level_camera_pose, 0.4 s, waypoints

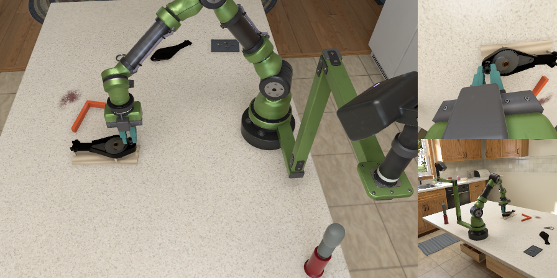R -231 811 682, -1 100 0, -99 -1 -11, 16. Camera 891, 0 77 64, 100 0 0
R442703421499600500401499489016

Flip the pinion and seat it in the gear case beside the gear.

R442704420500600500401500489000
